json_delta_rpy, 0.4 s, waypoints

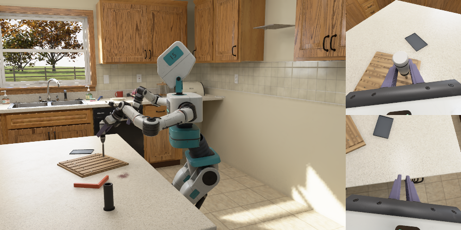R 418 -270 170, 41 0 -91, 0 -100 0, 14. L 585 93 168, 62 -36 -70, -50 -86 0, 32. Base. Camera 361 2025 594, -12 -98 -16, -99 12 -1

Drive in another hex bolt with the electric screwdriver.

{"right": {"position": {"x": -0.5, "y": -0.6, "z": -0.2}, "rotation": {"roll": 0.1, "pitch": -0.1, "yaw": -0.4}}, "left": {"position": {"x": 0.0, "y": -1.3, "z": -2.9}, "rotation": {"roll": 0.2, "pitch": 0.3, "yaw": 0.0}, "grip": 0.00}}
